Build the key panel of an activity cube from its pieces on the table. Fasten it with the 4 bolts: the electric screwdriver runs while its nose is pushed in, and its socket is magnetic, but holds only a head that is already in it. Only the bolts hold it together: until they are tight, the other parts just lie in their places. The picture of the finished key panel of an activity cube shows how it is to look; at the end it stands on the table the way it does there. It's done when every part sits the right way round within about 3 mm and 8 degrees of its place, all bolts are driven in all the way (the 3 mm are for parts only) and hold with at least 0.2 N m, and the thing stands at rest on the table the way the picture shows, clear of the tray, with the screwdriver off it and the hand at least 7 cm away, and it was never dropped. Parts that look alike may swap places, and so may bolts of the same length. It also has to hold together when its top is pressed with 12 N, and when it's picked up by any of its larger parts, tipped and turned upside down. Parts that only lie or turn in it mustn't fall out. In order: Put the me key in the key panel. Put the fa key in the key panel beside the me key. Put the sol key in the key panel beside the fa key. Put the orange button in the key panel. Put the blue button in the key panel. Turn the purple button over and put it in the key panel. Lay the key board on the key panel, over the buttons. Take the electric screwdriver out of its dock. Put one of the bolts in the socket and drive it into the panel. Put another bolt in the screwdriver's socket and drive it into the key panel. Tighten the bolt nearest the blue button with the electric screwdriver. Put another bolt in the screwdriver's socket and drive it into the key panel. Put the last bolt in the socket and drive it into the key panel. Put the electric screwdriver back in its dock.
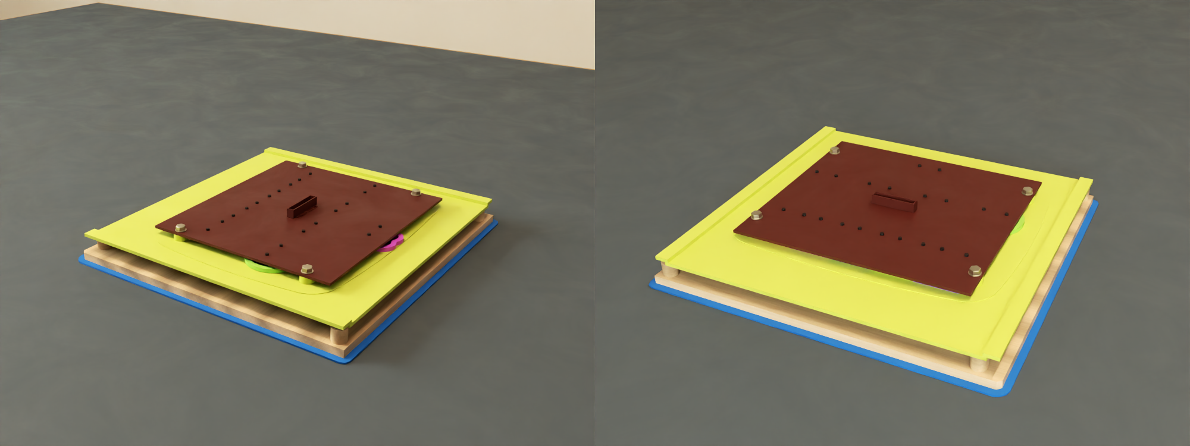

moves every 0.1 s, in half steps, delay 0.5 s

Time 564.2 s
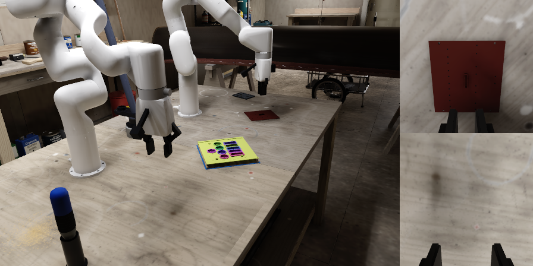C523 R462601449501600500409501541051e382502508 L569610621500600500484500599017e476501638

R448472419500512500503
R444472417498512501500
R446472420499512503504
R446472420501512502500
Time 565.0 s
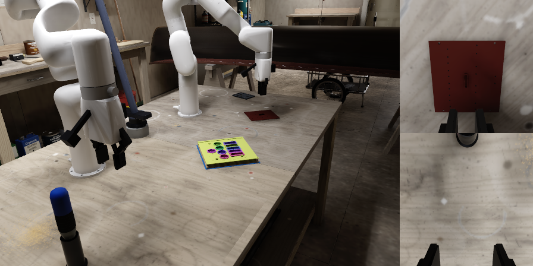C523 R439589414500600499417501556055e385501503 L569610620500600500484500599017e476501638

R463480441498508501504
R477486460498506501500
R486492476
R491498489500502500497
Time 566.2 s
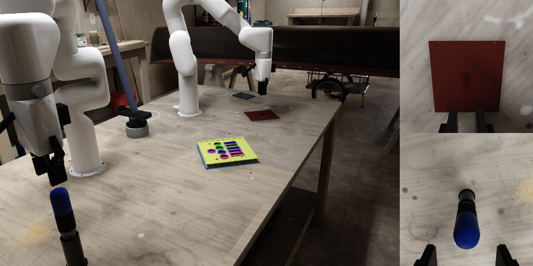C523 R421580387500600500426500567056e394501490 L569610620500600500484500599017e476501638

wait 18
L500504500
L500512500
L498528501
L500544500
L500560500
L500568500
L499566498
L499562498
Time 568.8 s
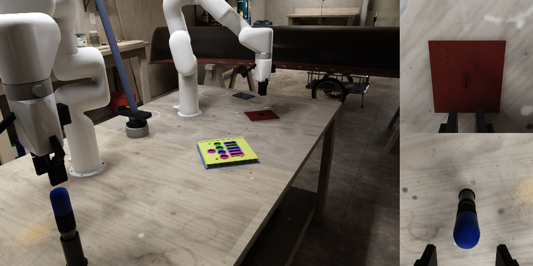C523 R421580387500600500426501567056e394501490 L569612621500600500484500599017e478501638

L500554500
L498542501
L500528500
L500516500
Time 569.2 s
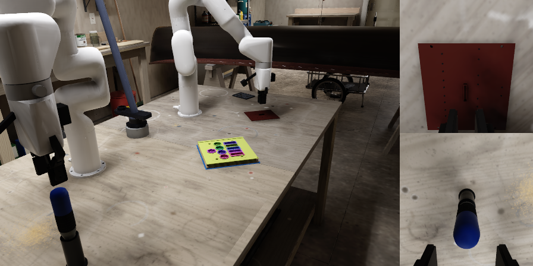C523 R421580387500600500426500567056e394501490 L569625621499600500484500599017e488501637

L501506502
L501502502
hold
L500502500
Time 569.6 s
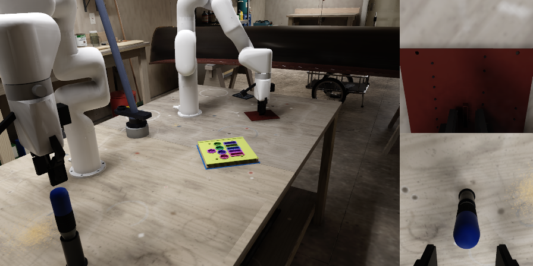C523 R421580387500600500426500567056e394501490 L569635620499600500484500599017e497503637

hold
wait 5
L500502500500500500483
hold
hold
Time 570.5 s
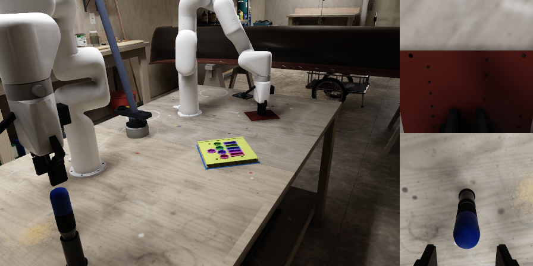C523 R421580387500600500426501567056e394501490 L569637621500600500484500599017e498503637

hold
hold
hold
hold
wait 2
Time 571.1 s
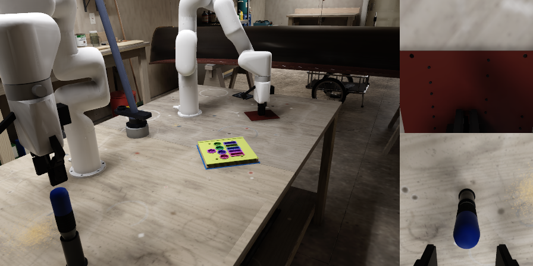C523 R421580387500600500426501567056e394501490 L569637621500600500484500599005e498503637

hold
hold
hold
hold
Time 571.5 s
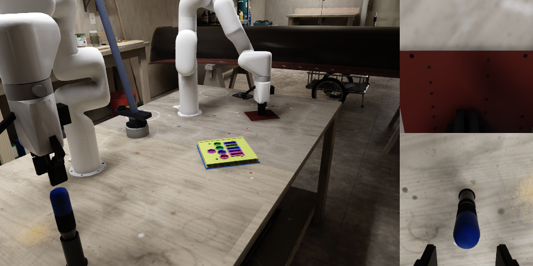C523 R421580387500600500426501567056e394501490 L569637621500600500484500599004e498503637

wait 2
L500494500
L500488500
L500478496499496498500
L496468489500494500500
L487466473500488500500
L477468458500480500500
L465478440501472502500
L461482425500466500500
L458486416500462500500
